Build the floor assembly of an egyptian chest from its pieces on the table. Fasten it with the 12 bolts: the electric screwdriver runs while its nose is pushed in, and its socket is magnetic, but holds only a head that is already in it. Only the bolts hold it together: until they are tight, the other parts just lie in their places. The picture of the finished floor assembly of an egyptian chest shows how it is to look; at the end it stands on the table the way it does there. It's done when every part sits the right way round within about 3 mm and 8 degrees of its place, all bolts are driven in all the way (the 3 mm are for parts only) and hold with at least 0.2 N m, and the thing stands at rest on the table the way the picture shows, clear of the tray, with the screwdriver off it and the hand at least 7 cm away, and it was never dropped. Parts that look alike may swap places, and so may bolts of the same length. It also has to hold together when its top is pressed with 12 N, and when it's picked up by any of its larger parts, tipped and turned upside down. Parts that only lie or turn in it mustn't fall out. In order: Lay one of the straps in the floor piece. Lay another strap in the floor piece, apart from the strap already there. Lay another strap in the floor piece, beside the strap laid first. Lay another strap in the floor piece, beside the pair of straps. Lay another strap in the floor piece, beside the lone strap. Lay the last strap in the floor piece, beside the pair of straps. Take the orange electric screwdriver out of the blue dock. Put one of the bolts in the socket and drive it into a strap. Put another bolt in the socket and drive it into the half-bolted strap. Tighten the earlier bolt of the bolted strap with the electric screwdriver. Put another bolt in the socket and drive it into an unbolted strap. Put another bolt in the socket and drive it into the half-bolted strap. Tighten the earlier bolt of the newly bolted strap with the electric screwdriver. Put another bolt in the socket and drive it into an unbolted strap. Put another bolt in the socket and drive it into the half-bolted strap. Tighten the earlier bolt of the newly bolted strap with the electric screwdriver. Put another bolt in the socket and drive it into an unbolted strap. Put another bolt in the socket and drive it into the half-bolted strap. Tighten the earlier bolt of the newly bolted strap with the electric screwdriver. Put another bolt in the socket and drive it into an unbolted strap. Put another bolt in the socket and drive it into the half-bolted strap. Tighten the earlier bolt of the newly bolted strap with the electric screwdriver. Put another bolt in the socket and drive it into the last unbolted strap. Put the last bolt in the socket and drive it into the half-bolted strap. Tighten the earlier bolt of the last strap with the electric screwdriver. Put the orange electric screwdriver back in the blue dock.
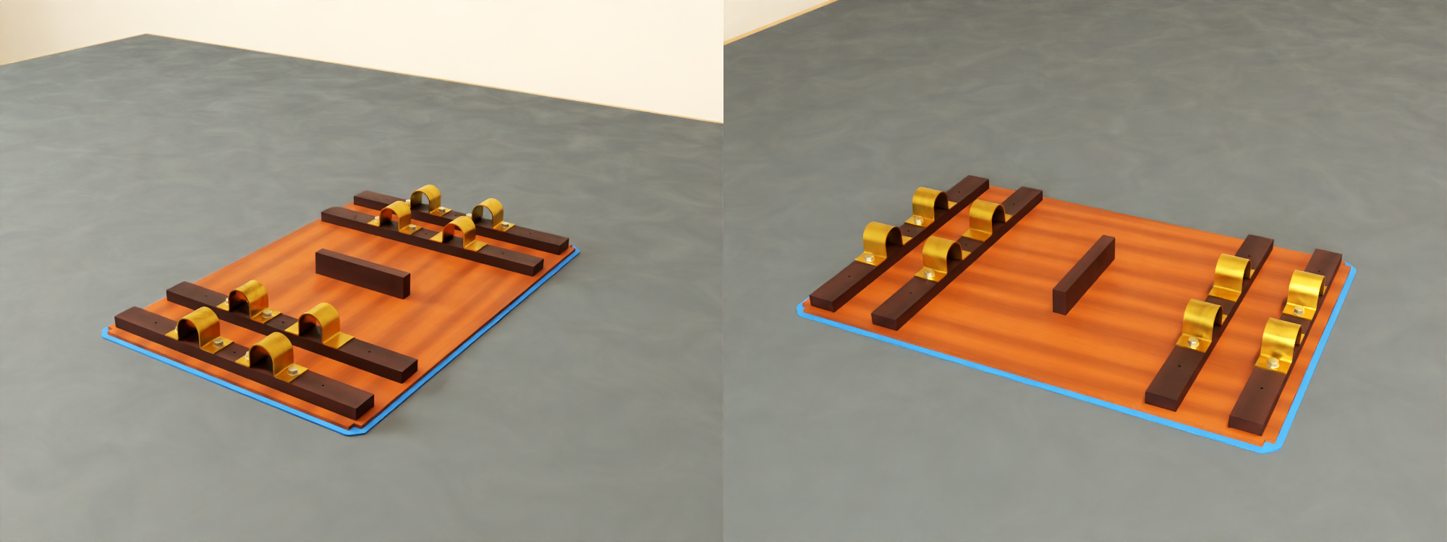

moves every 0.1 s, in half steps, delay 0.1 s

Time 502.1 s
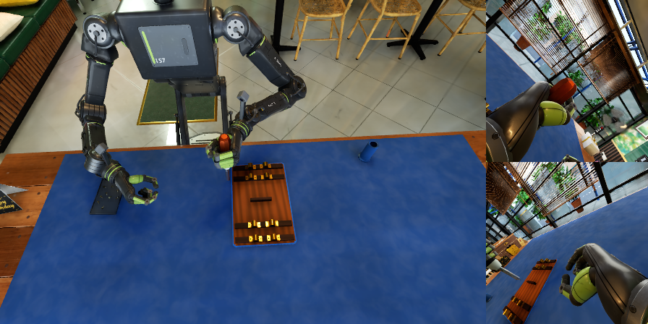C557 R428675335593536510510500401001t518535607i518560608m506543574r490541566l478540559e347673422 L472635339413493452451511586000t535437603i520463569m505464569r491468564l478470562e546665437

R494496503498500510500 L566538561503482497500
L559542565503484497500
L552542566502484496500e473510614
L544542566502486496500
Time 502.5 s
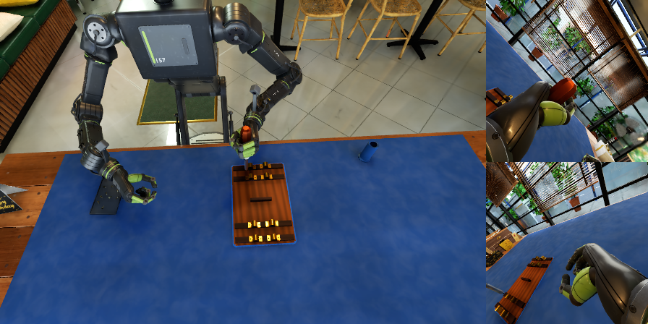C557 R427675335590542509510500401001t518535607i518560608m506543574r490541566l479539560e345671420 L487645352420495440440510580000t535437603i520463569m505464569r491468564l478470562e546667461

L534540556501488499500
L522540537501492499500
L508534520
L501522507
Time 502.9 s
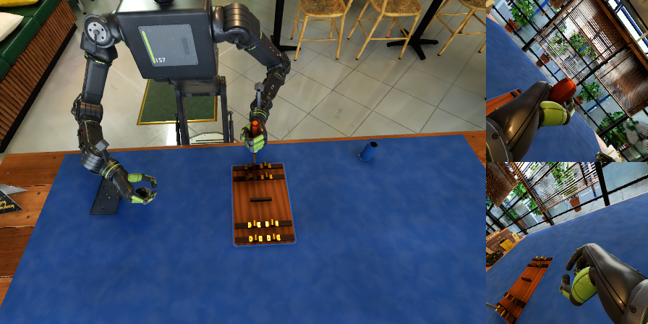C557 R427675335590542509510500401001t518535607i518560608m506543574r490541566l479539560e345671420 L494653362425497434435511575000t535437603i520463569m505464569r491468564l478470562e536670481

L500512500i501490488
L500504500
L499500501
Ll500489484
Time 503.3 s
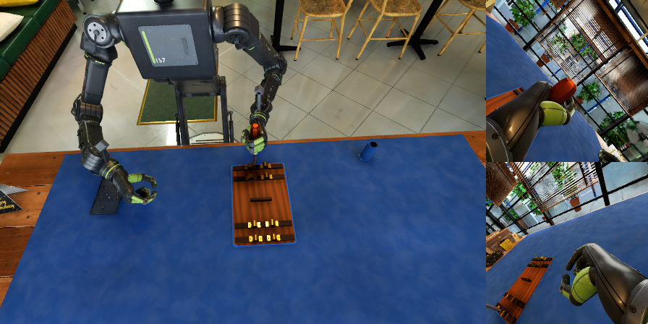C557 R427675335590542509510500401001t518535607i518560608m506543574r490541566l479539560e345671420 L494656362425497434435511575000t535437603i520463569m505464569r491468564l478470562e533671483

hold
hold
hold
hold
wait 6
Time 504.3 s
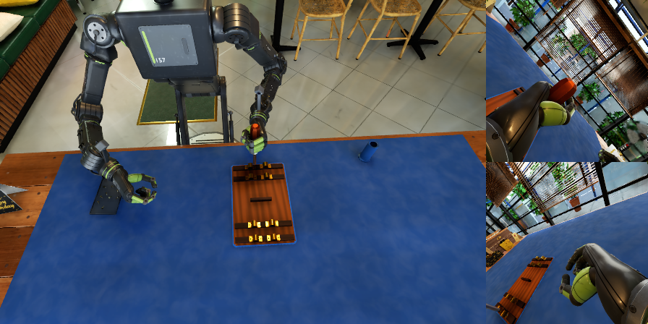C557 R427675335590542509510500401001t518535607i518560608m506543574r490541566l479539560e345671420 L494656362425497434435511575000t535437603i520463569m505464569r491468564l478470562e533671483

hold
hold
hold
Li502490489
hold
hold
Li501490489
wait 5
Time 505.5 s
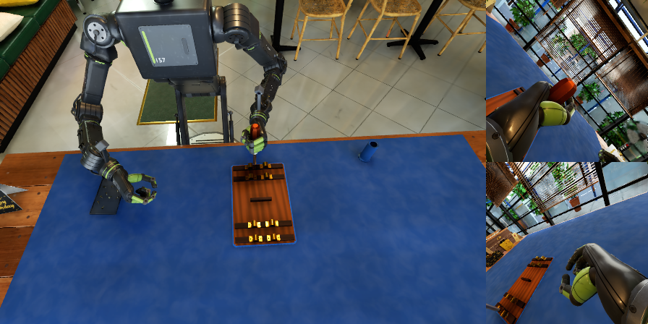C557 R427675335590542509510500401001t518535607i518560608m506543574r490541566l479539560e345671420 L494656362425497434435511575000t535437603i520463569m505464569r491468564l478470562e533671483

hold
hold
hold
hold
hold
Ll499490483
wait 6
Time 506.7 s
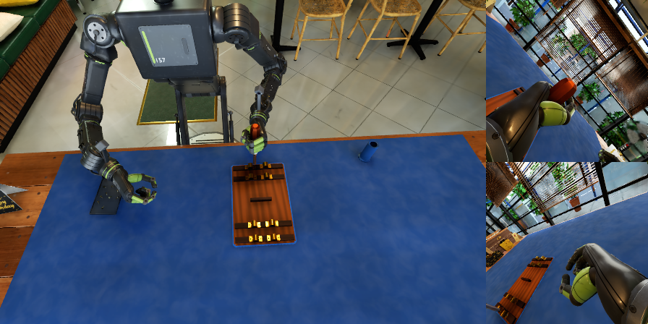C557 R427675335590542509510500401001t518535607i518560608m506543574r490541566l479539560e345671420 L494656362425497434435511575000t535437603i520463569m505464569r491468564l478470562e533671483

hold
hold
hold
Ll500489484
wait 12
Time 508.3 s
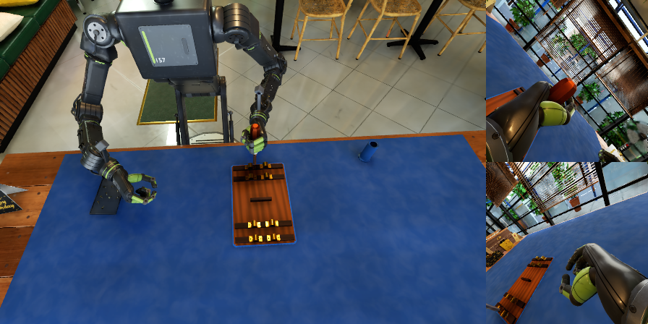C557 R427675335590542509510500401001t518535607i518560608m506543574r490541566l479539560e345671420 L494656362425497435435511575000t535437603i520463569m505464569r491468564l478470562e533671483

L499500501
L499504501
L499508501
L499510501
L499510501
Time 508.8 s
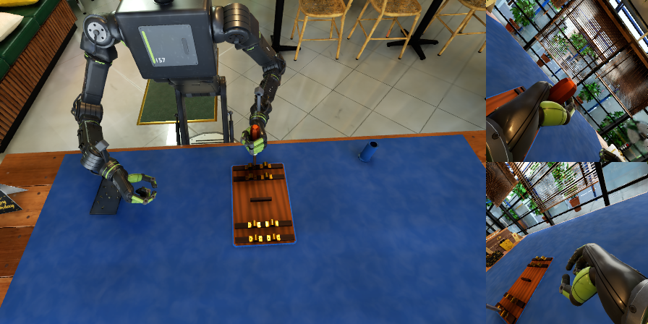C557 R427675335590542509510500401001t518535607i518560608m506543574r490541566l479539560e345671420 L494658362425497434435511575000t535437603i520463569m505464569r491468564l478470562e531672484

L499508501
L499506501
L501504501
L501502501
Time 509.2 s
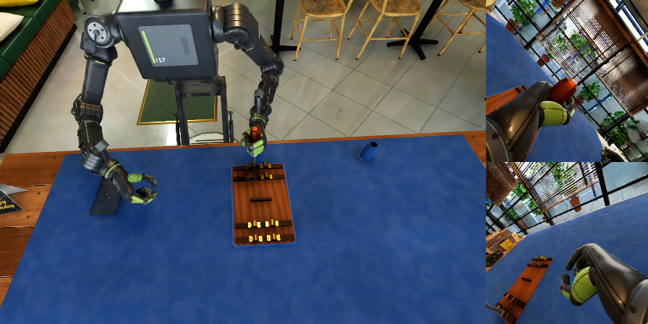C557 R427675335590542509510500401001t518535607i518560608m506543574r490541566l479539560e345671420 L493660362425497434435511575000t535437603i520463569m505464569r491468564l479470562e529673484

L501500501
hold
L500498503
L497498503
L496500501
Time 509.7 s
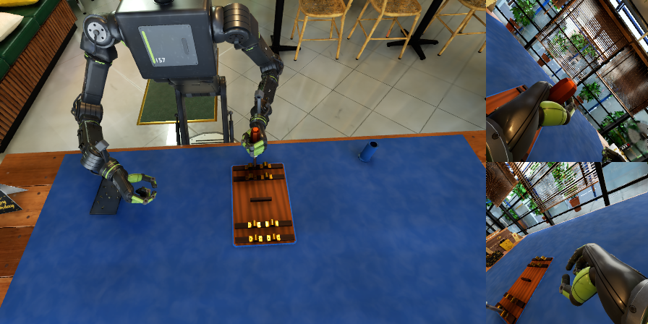C557 R427675335590542509510500401001t518535607i518560608m506543574r490541566l479539560e345671420 L494661362425497434435511575000t535437603i520463569m505464569r491468564l479470562e529673485

hold
L497500497
hold
L499498499
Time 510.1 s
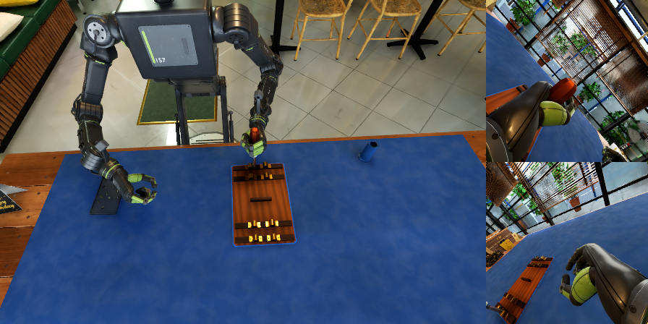C557 R427675335590542509510500401001t518535607i518560608m506543574r490541566l479539560e345671420 L493661362425497434435511575000t535437603i520463569m505464569r491468564l479470562e529673484

Ll499490484
L500498503501498501500
Li501490490
L500498506m500490490
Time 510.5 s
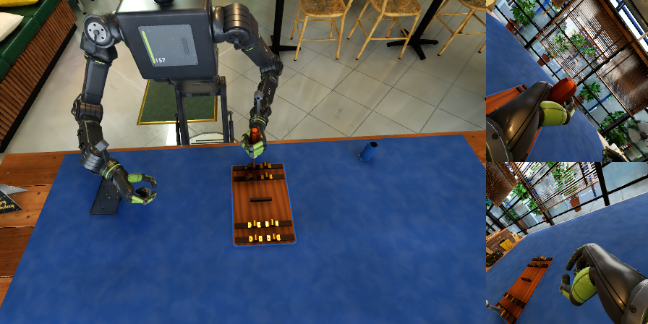C557 R427675335590542509510500401001t518535607i518560608m506543574r490541566l479539560e345671420 L494661361425497434434510575000t535437603i520463569m505464569r491468564l478470562e528673484

hold
hold
hold
Li501490489
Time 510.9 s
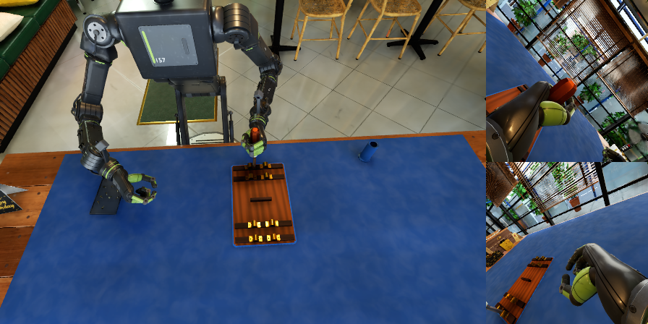C557 R427675335590542509510500401001t518535607i518560608m506543574r490541566l479539560e345671420 L494661362425496434434510574000t535437603i520463569m506464569r491468564l478470562e528673485

hold
hold
hold
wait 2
Ll500489485
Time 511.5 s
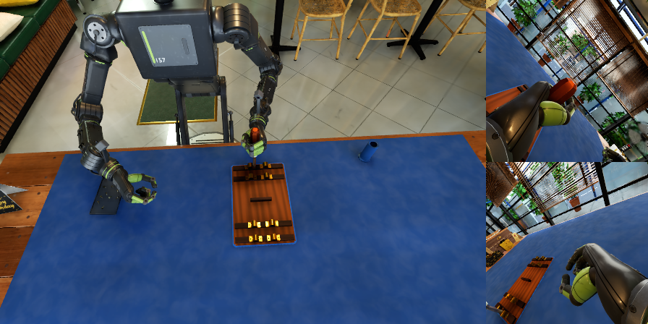C557 R427675335590542509510500401001t518535607i518560608m506543574r490541566l479539560e345671420 L494661362425496434434510574000t535437603i520463569m506464569r491468564l478470562e528673485

hold
hold
hold
hold
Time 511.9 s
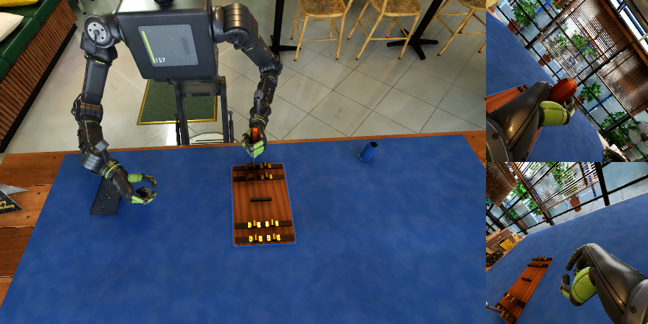C557 R427675335590542509510500401001t518535607i518560608m506543574r490541566l479539560e345671420 L494661362425496434434510574000t535436603i520463569m506464569r491468564l478470562e528673485

hold
Lm499490489
hold
hold
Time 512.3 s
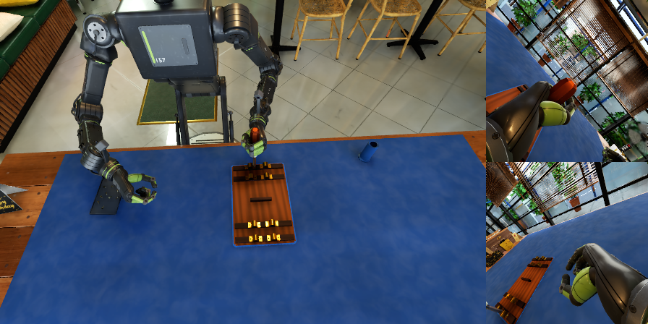C557 R427675335590542509510500401001t518535607i518560608m506543574r490541566l479539560e345671420 L494661362425496434434510574000t535436603i520463569m505464569r491468564l478470562e528673485

Lm500490489
hold
Ll499490484
L500498500
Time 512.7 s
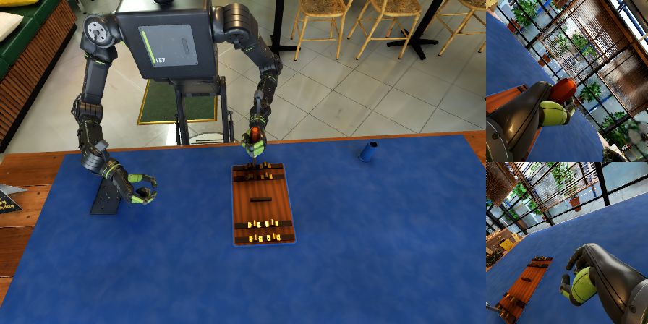C557 R427675335590542509510500401001t518535607i518560608m506543574r490541566l479539560e345671420 L494661362425496434434510574000t535436603i520463569m505464569r491468564l478470562e528673485

L500500500
hold
hold
L500498503
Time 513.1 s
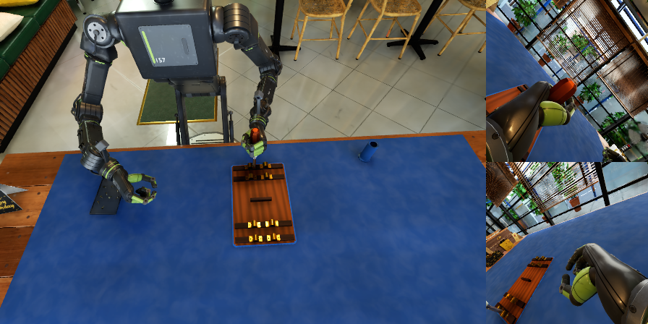C557 R427675335590542509510500401001t518535607i518560608m506543574r490541566l479539560e345671420 L494662362425496434434510574000t535436603i520463569m505464569r491468564l478470562e527673485

hold
L497498503
Ll500489484
L497498500
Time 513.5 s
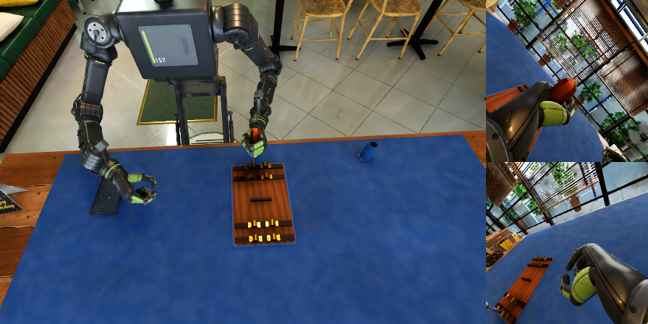C557 R427675335590542509510500401001t518535607i518560608m506543574r490541566l479539560e345671420 L494662362425496434434510574000t535436603i520463569m505464569r491468564l478470562e527673485

Lr499489487
L499498499m500490489
hold
L500500500
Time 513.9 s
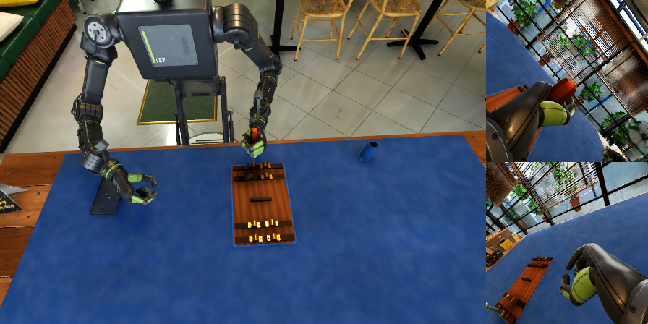C557 R427675335590542509510500401001t518535607i518560608m506543574r490541566l479539560e345671420 L494662362425497434434510574000t535436603i520463569m505464569r491468564l478470562e528673485

hold
L501500501
hold
L499500501i502490488
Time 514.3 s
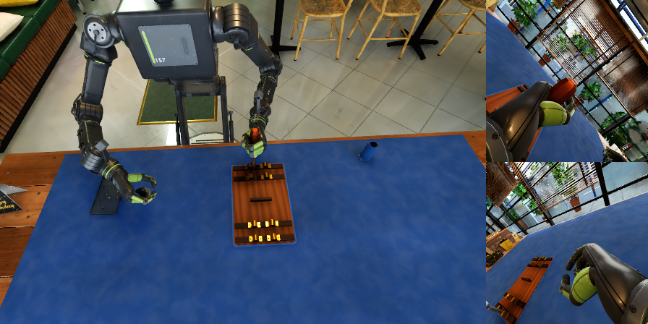C557 R427675335590542509510500401001t518535607i518560608m506543574r490541566l479539560e345671420 L494662362425497434434510574000t535436603i520463569m505464569r491468564l478470562e528673485

Lr499488488
hold
hold
Ll499490484
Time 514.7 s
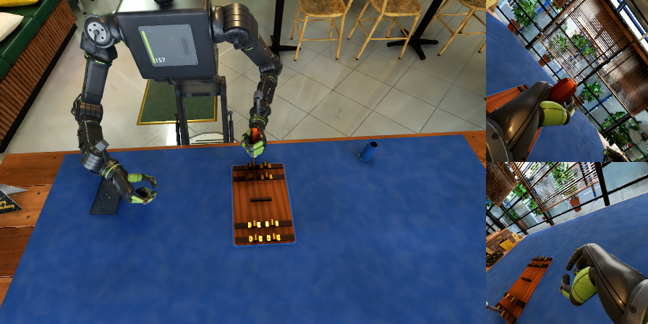C557 R427675335590542509510500401001t518535607i518560608m506543574r490541566l479539560e345671420 L494662362425497434434510574000t535437603i520463569m506464569r491468564l479470562e528673485

L500500500i501490489
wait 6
Lr498488488
hold
hold
hold
hold
Ll500490484
L500498500i501490489
L500496500
L501496501
hold
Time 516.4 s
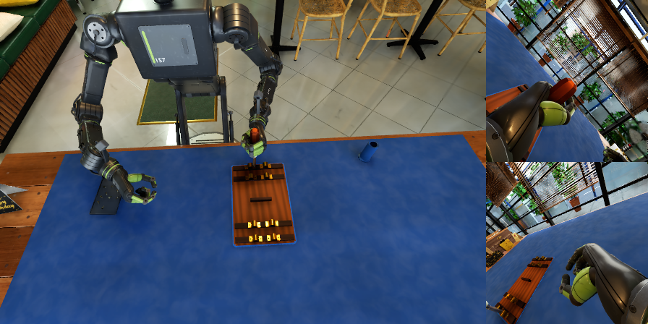C557 R427675335590542509510500401001t518535607i518560608m506543574r490541566l479539560e345671420 L494662362425497434434510574000t535436603i520463569m505464568r491468564l478470562e528673485

hold
hold
hold
hold
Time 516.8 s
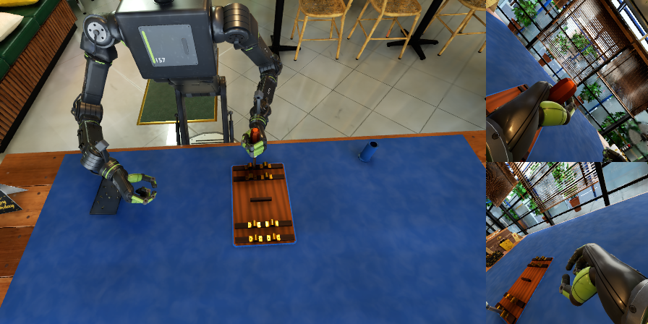C557 R427675335590542509510500401001t518535607i518560608m506543574r490541566l479539560e345671420 L494662362425496434434510574000t535436603i520463569m505464568r491468564l478470562e528673485

hold
hold
hold
Lr499488489
hold
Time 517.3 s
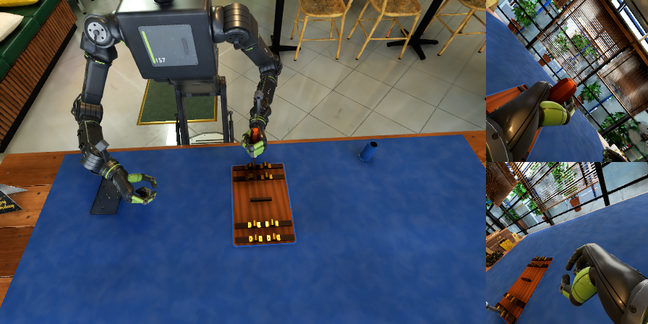C557 R427675335590542509510500401001t518535607i518560608m506543574r490541566l479539560e345671420 L494662362425496434434510574000t535436603i520463569m505464568r491468564l478470562e527673485

hold
hold
Ll500490483
hold
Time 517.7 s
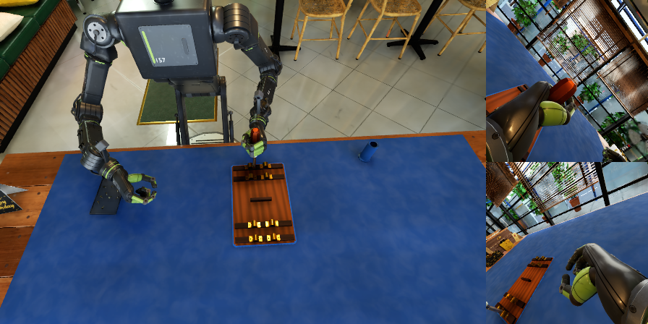C557 R427675335590542509510500401001t518535607i518560608m506543574r490541566l479539560e345671420 L494662362425496434434510574000t535436603i520463569m505464569r491468565l478470562e527673485

hold
Lm500490490
L499498499
hold
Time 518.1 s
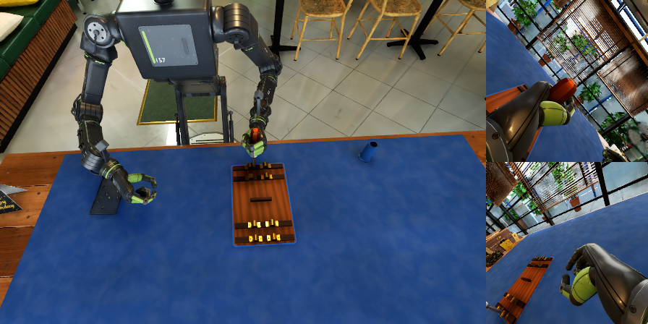C557 R427675335590542509510500401001t518535607i518560608m506543574r490541566l479539560e345671420 L494662362425496434434510574000t535436603i520463569m506464569r491468565l478470562e527673485

L499498501
L501498504
L500498506r498489488
hold
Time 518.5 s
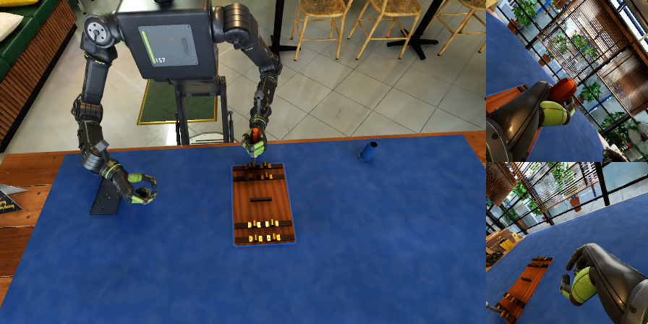C557 R427675335590542509510500401001t518535607i518560608m506543574r490541566l479539560e345671420 L494662362425496434434510574000t535436603i520463569m506464569r491468565l478470562e528673485

L496498501l500489484
hold
L497498500
L499498499
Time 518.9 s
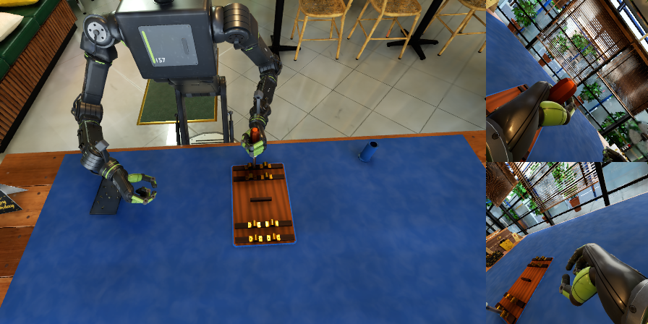C557 R427675335590542509510500401001t518535607i518560608m506543574r490541566l479539560e345671420 L494662362425497434434510574000t535436603i520463569m506464569r491468564l479470562e527673485

L500498497
Lr499488488
L501498501
hold
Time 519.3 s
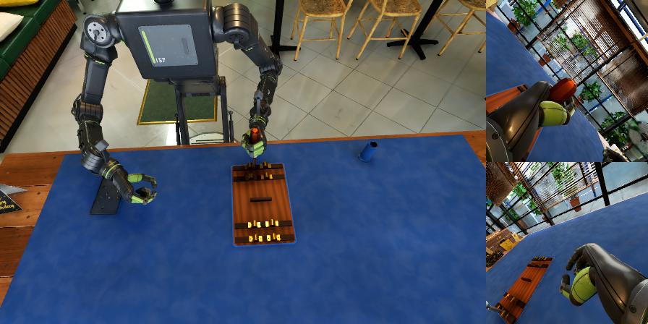C557 R427675335590542509510500401001t518535607i518560608m506543574r490541566l479539560e345671420 L494662362425497434434510574000t535436603i520463569m506464569r491468564l479470562e528673485

L500498503
hold
L497500503
hold
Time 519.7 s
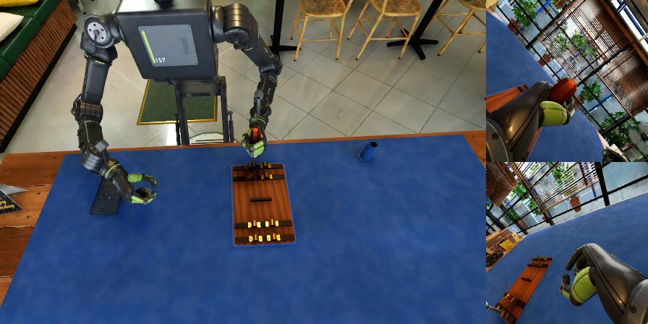C557 R427675335590542509510500401001t518535607i518560608m506543574r490541566l479539560e345671420 L494662362425496434434510574000t535436603i520463569m506464569r491468564l479470562e528673485

L497500500
Ll499490484
L499500499
hold
